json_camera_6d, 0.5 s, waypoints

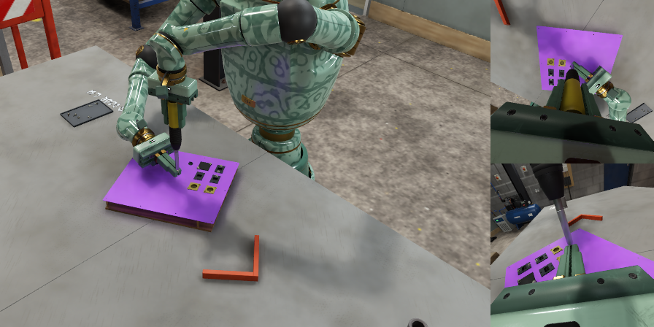R -190 21 1387, 68 61 -40, -71 42 -57, 2. L -177 -108 1275, -4 78 63, -93 -27 27, 30. Base. Camera 972, 4 -78 -63
{"right": {"position": [-0.190, 0.021, 1.387], "rotation": [0.183, -0.669, -0.721, -0.706, 0.420, -0.569], "gripper": 0.002}, "left": {"position": [-0.177, -0.108, 1.275], "rotation": [-0.377, 0.573, -0.728, -0.926, -0.265, 0.270], "gripper": 0.030}, "base": [0.000, 0.000, 0.000]}

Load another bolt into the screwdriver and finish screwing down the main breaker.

{"right": {"position": [-0.190, 0.021, 1.386], "rotation": [0.183, -0.669, -0.720, -0.706, 0.420, -0.569], "gripper": 0.000}, "left": {"position": [-0.175, -0.105, 1.275], "rotation": [-0.376, 0.573, -0.728, -0.926, -0.265, 0.270], "gripper": 0.020}, "base": [0.000, 0.000, 0.000]}
